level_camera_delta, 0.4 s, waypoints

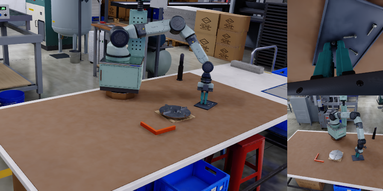R 429 721 1904, -4 97 -22, 99 0 -14, 11. Camera 739, 2 35 94, 100 -7 0

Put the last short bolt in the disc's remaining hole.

R500481499501500499500
